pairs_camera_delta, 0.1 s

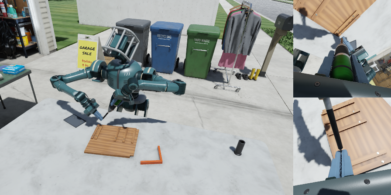R -319 148 1357, 65 73 21, -27 48 -84, 2. L -204 44 1257, -59 60 54, -76 -17 -63, 35. Base. Camera 930, 4 -86 -51

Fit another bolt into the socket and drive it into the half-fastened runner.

R: position x=+1 y=-2 z=-1 rotation rx=-0.1 ry=+0.2 rz=-0.4 grip=-2 | L: position x=-1 y=+1 z=+1 rotation rx=-11.4 ry=+11.3 rz=+10.5 grip=-35 | base forward=+0 left=+0 turn_left=+0.0
